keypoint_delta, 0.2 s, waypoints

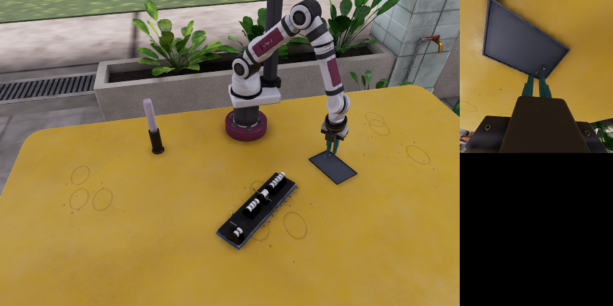R 355 824 902, 15 97 21, -82 0 58, 11. Camera 860, -2 68 73, 100 2 0

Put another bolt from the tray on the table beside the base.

R499503501501499499501500499
